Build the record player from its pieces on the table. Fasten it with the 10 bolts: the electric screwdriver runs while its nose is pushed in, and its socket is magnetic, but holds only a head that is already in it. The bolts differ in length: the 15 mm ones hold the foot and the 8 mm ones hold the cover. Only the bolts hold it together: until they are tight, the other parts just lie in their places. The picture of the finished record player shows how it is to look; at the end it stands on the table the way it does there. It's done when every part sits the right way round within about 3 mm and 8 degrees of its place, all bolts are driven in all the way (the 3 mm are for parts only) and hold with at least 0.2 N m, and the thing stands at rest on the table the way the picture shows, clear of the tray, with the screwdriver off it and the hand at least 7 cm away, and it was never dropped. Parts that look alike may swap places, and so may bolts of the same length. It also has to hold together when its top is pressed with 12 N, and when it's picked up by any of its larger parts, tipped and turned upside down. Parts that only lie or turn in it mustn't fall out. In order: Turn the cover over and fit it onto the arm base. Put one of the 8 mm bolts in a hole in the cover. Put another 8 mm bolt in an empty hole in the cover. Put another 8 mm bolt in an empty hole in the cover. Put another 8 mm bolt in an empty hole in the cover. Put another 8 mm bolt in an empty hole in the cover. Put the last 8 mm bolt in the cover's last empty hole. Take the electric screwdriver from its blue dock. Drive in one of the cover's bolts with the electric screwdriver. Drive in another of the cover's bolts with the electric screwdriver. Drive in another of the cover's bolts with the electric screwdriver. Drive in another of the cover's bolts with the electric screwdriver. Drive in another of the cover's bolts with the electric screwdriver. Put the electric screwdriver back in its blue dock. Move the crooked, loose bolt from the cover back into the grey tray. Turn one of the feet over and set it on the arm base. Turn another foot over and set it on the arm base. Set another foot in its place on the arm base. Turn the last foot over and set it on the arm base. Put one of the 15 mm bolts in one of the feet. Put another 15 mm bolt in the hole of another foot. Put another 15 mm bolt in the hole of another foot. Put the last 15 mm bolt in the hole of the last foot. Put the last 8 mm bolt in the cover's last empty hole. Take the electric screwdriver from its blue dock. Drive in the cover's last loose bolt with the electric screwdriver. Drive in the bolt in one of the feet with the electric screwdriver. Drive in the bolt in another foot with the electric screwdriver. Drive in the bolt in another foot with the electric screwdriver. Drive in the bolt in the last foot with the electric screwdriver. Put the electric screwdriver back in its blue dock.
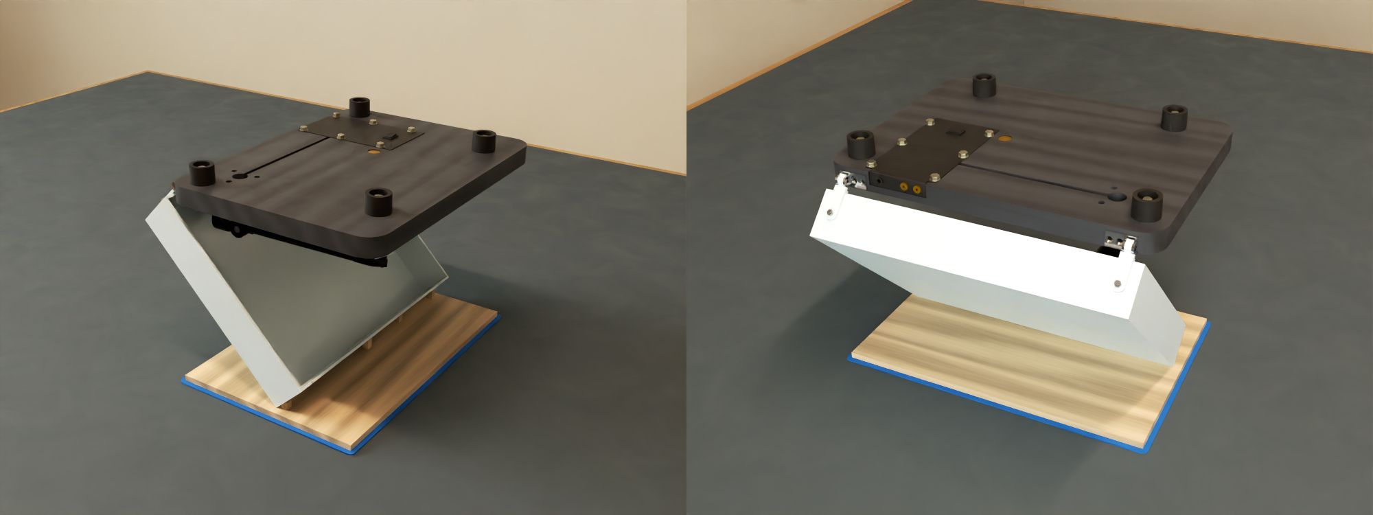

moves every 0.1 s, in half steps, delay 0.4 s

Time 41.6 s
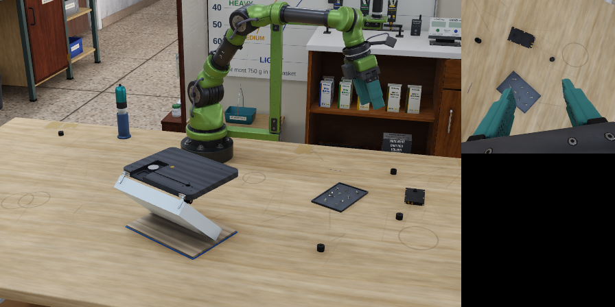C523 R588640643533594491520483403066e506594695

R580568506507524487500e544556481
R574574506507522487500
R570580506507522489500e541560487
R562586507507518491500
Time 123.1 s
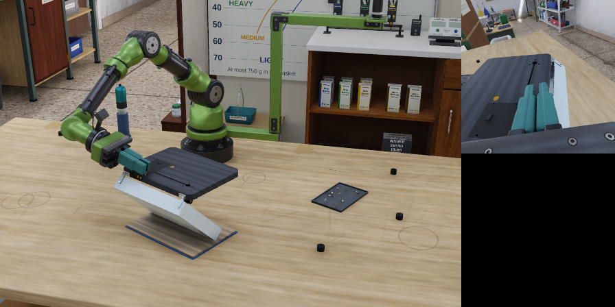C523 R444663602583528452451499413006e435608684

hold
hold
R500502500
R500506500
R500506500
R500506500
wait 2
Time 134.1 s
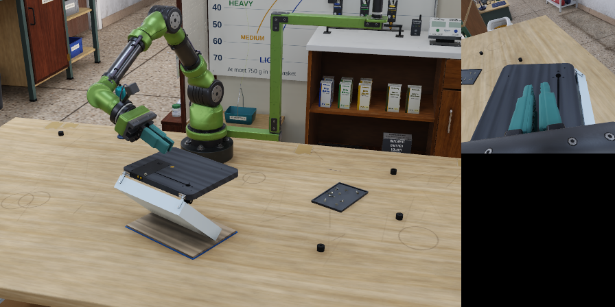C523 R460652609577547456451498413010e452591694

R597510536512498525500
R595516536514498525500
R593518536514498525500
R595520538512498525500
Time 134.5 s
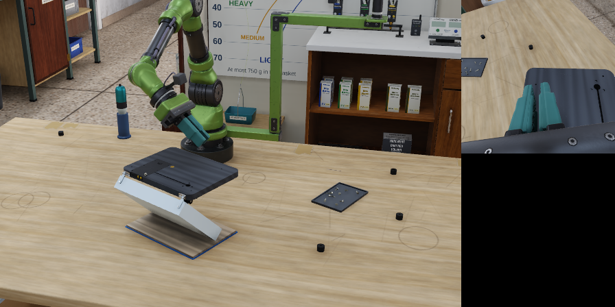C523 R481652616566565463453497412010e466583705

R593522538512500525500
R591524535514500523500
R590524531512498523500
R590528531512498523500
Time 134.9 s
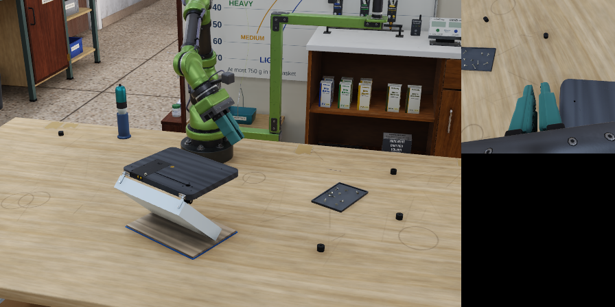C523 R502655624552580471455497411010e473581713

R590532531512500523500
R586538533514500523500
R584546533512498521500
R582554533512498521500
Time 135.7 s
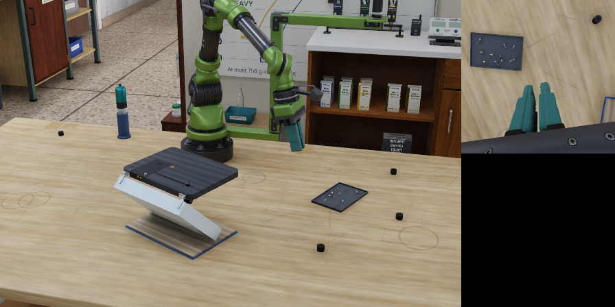C523 R540669638521597488458498409010e486584704

R543584515505500510500
R531578513504500506500
R521562508
R512542503
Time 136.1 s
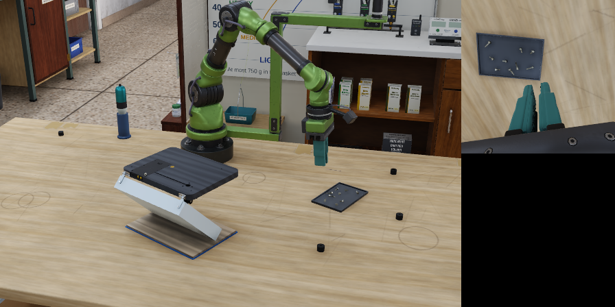C523 R556682644506600497459499409010e500592693

R504522500
R500510500
hold
hold
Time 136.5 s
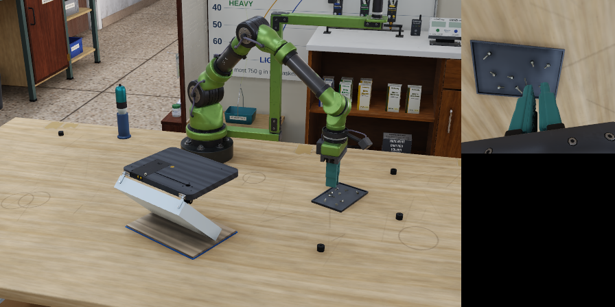C523 R564699647500600500460500408010e511602688

hold
hold
hold
hold
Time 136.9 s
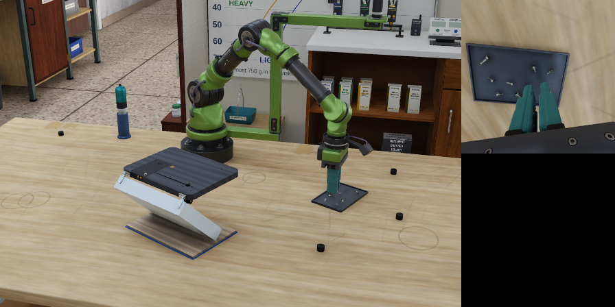C523 R564702647500600499460500409010e512603687

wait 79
R506504498502498500500
R514510495
R521520492500496500500
R527528490500492500500
R523528490
R517522493500496500500
R506514496
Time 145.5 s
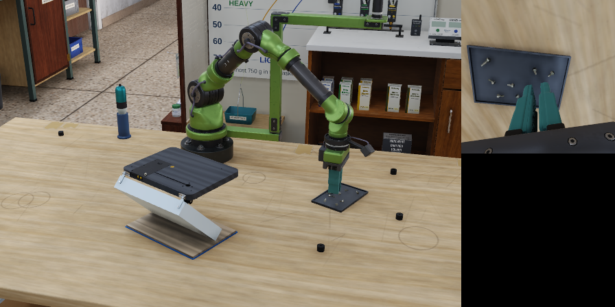C523 R566703646500600500460500408010e513604686

R502508500
R500504500
hold
hold
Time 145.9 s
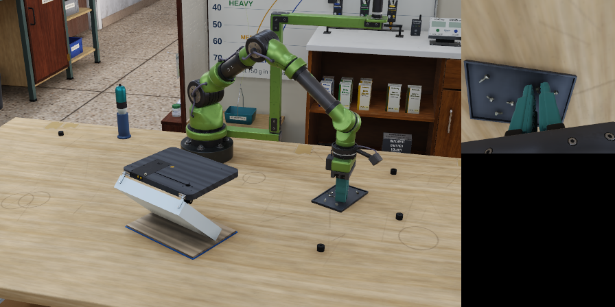C523 R570708644500600500464500407010e517610683

R500500500500500500490
hold
hold
hold
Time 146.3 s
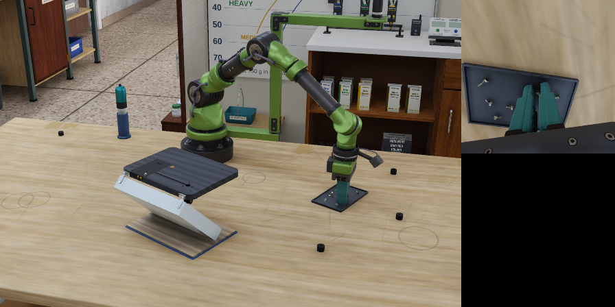C523 R570710644500600500465500406010e517611683

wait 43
R500494502
R500486504
R499486512
R498492520
R498504520
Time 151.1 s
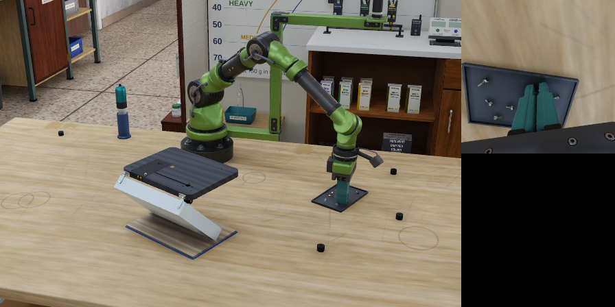C523 R570710644500600500465500406006e517611683

R499512514
R501514508e500504494
R500510502
R500506500
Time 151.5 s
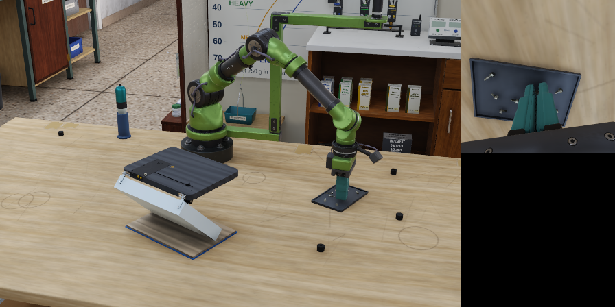C523 R570707647500600500465500406006e517608685

R500502500500500500514
R500502500500500500509
hold
hold
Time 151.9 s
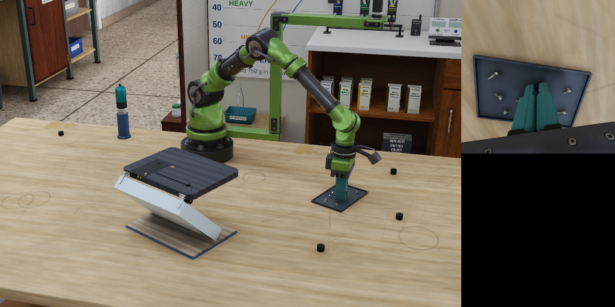C523 R570710649500600500465500406006e517609684

hold
hold
hold
hold
hold
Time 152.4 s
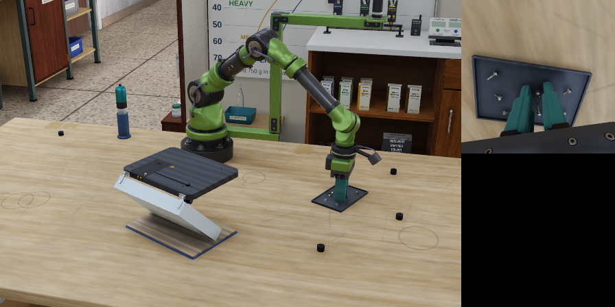C523 R570710649500600500465500406015e517609684

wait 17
R504498498
R510496495
R515496493500498502500e503512490
R515498493
R510502497500500502500
hold
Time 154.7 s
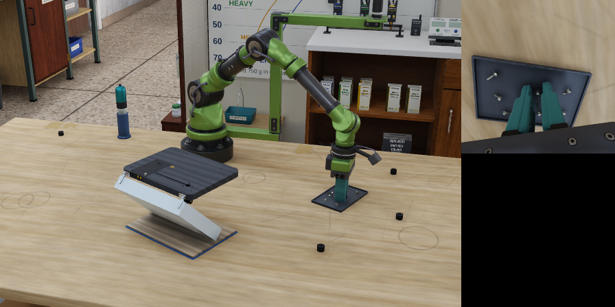C523 R571710649500600500465500406015e517609684

hold
hold
hold
R500498500500500500485
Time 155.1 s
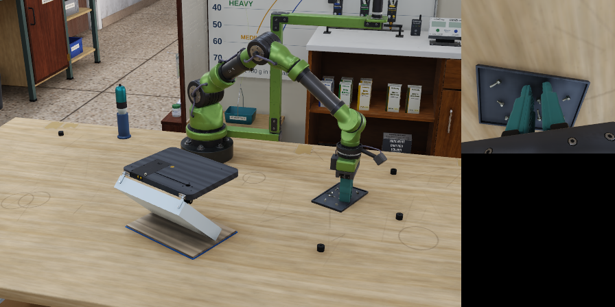C523 R573709647499600500465500406015e518611683

hold
hold
hold
hold
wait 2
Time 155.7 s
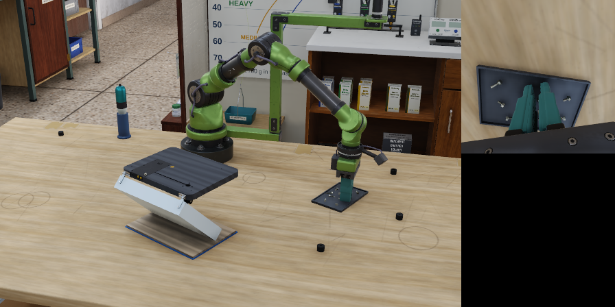C523 R573709647498600500465500406006e518611683

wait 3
R500500500500500500514
R500500500500500500504
hold
R500494500
R496486500
R484474505
R473468510
R469470514e469468508
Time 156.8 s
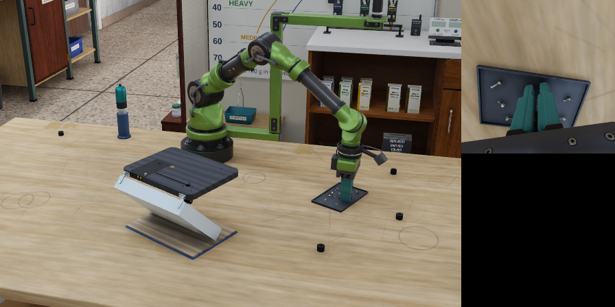C523 R573709647498600500465500406010e518611683

R475480512
R485490507
hold
hold
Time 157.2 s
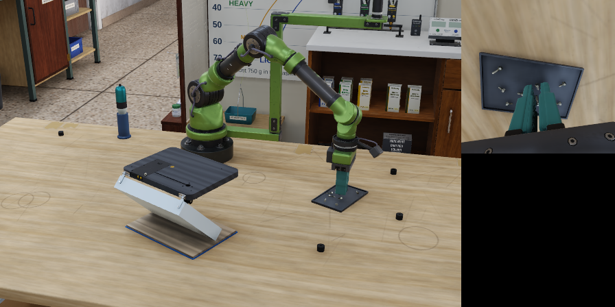C523 R569704649499600500465500406010e515607685

hold
hold
hold
hold
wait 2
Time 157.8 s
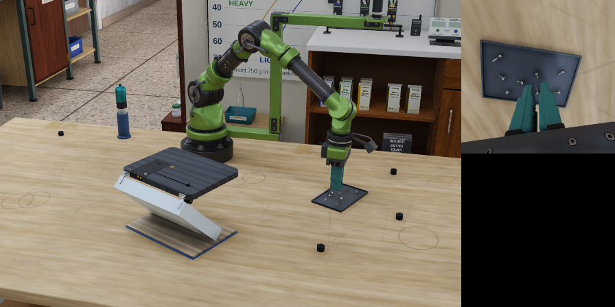C523 R567702650498600500465500406010e511604686

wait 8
R504504496
R512512495500502500500
R521520492
R529526488500504500500
R527528490
R517524493500502500500
R508516497
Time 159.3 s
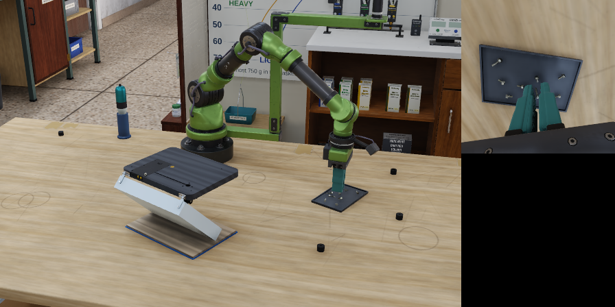C523 R569703649498600500464500407010e513605685

R502508498
R500504498
hold
R500500500
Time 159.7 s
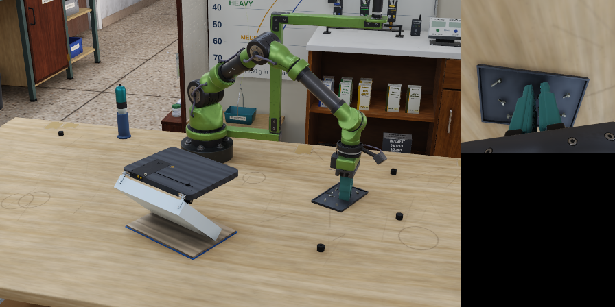C523 R573709647498600501463500407010e517611683

hold
hold
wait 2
R502500502
hold
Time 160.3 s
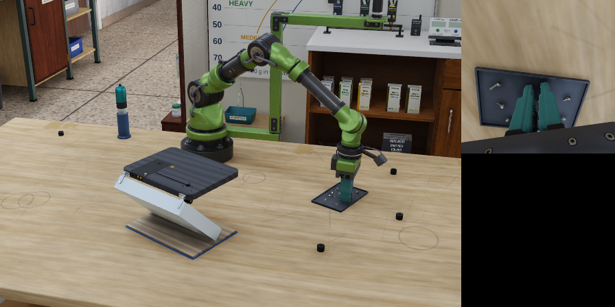C523 R573709647498600500463500407010e518612682

hold
R500500500500500500490
hold
hold
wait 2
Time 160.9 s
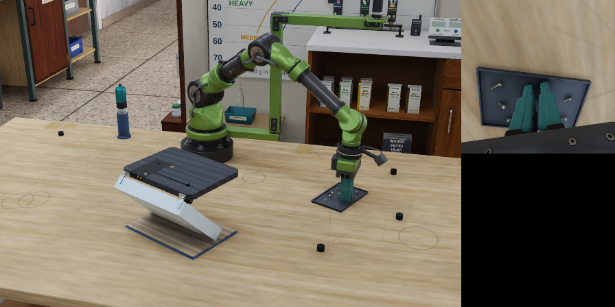C523 R574709647498600500463500407010e518612682

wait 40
R500496500
R500488500
R496470498
R490448497500502498500
R482426497498502496500
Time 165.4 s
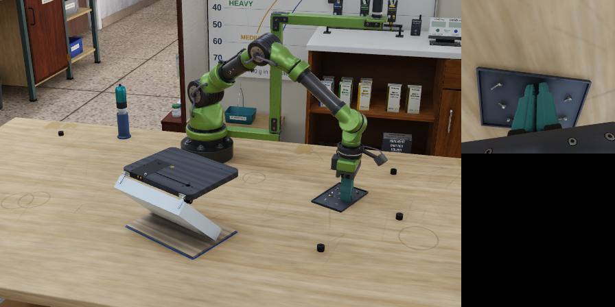C523 R574709648498600500463500407006e518612682

R474410494494502496500
R463406487491504493500
R447408484489504489500
R437416481487506485500
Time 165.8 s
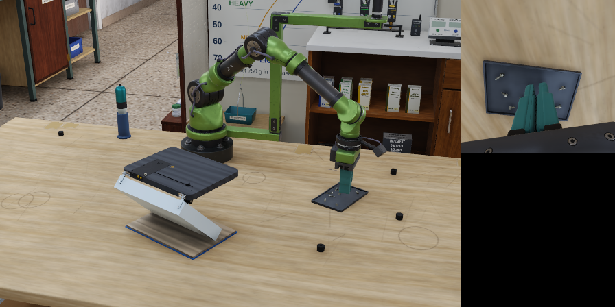C523 R572701647500600500462500408006e516608684

R429424478485506483500
R424436478485506483500
R418444475485508481500
R412452473483508481500
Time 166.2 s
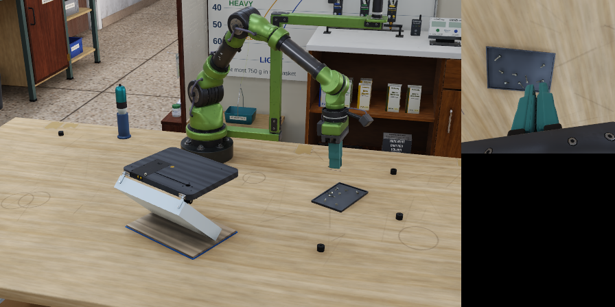C523 R563681644507599492460496409006e504595692

R410458473483508481500
R406464472484508479500
R400470470484508479500
R398474470484506479500
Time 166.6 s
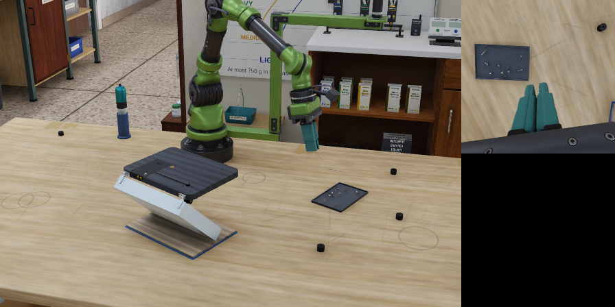C523 R546667639520596480453492412006e489584704

R400476472484506479500
R400480474484506477500
R398482474484506477500
R398484474484506477500
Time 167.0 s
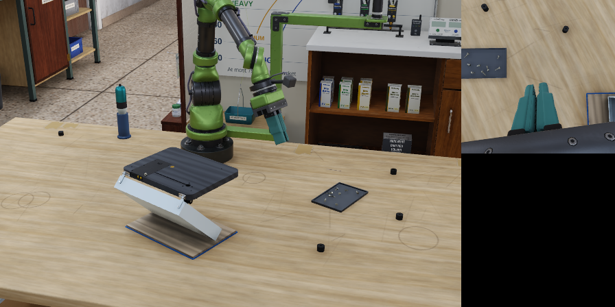C523 R525660633534588467447489416006e479580717

R400488472484506477500
R400492470486506477500
R398494470486504477500
R396498472484504477500
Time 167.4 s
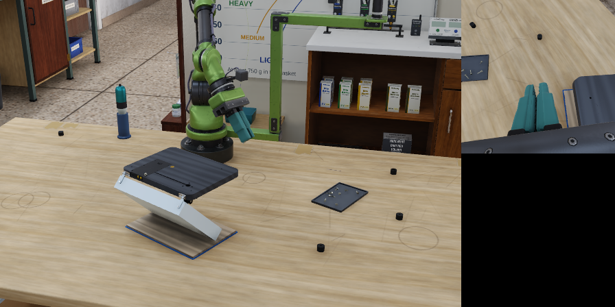C523 R502655627546576455441489420006e475579724

R396502472484504477500
R396504472484504475500
R398506472486504475500
R396510474486504475500
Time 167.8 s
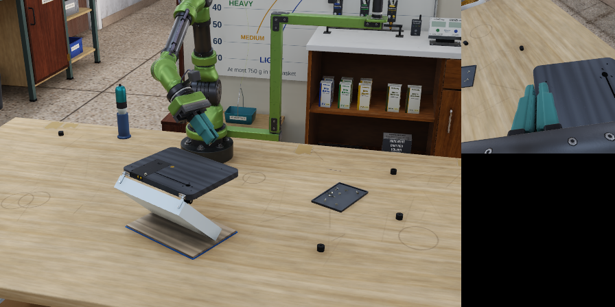C523 R480654621557562445436492424006e472580718

R396516476486504475500
R402520476486504477500
R418522477487502481500
R439522483491502485500
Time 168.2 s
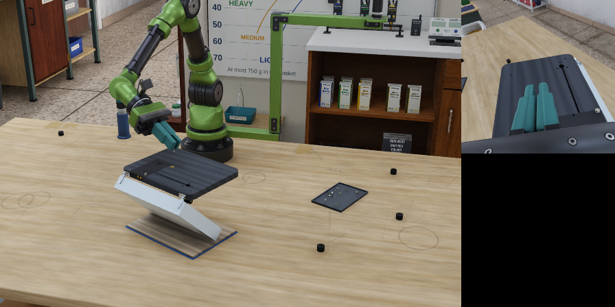C523 R458655615565544438432496427006e462584703

R461520491497502492500
R480514494498500496500
R492506497
hold
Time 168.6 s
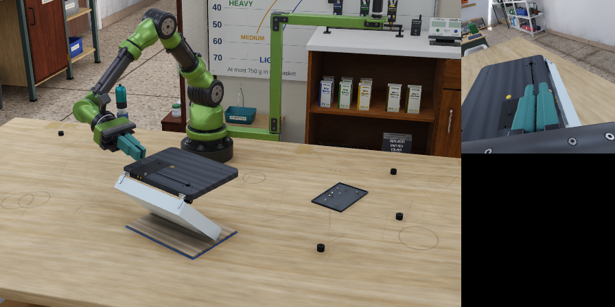C523 R438659610569527433431500428006e446595691

hold
hold
hold
hold
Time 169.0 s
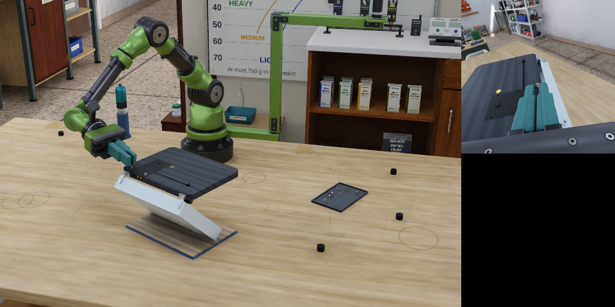C523 R434661609570524433430501428006e440600688

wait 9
R502502502
R504506502
R506508502
R506510504
R502508504
R500504502
hold
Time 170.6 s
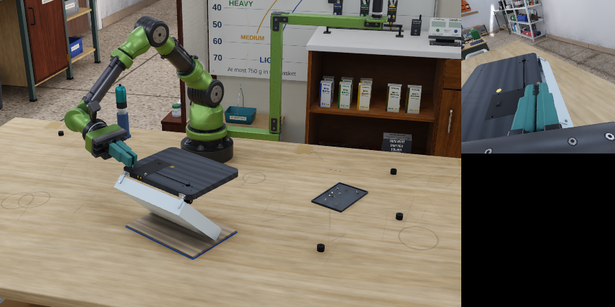C523 R434662610570524433430501428006e441600688

R500504500
hold
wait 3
R500500502
R500496502
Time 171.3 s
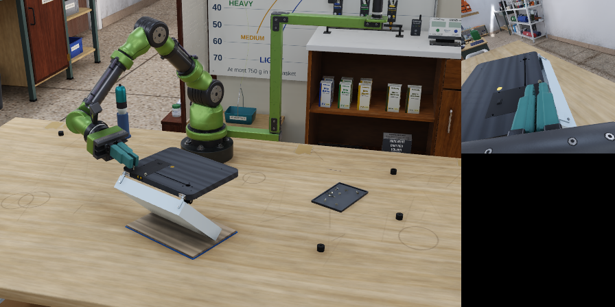C523 R435663610570523432430501428006e440600688

R498496498
R496498494
R496502494
R498506498
R500506500
hold
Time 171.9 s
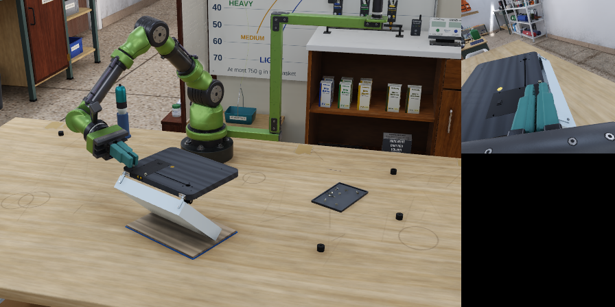C523 R435663610570524433430501428006e441600688

hold
hold
hold
hold
